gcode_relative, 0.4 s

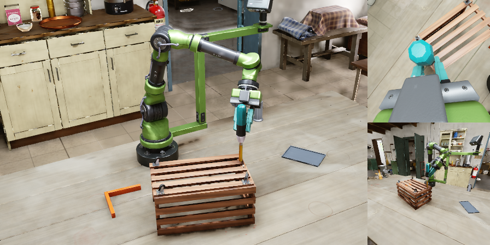R 383 158 271, 44 -42 -79, -69 -72 0, 29. Camera 1514 -548 981, -81 36 -46, 42 90 -4

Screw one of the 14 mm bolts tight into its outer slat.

G91 G1 X-1.3 Y-0.3 Z2.9 A-0.1 B-0.3 C0.4 S0.0
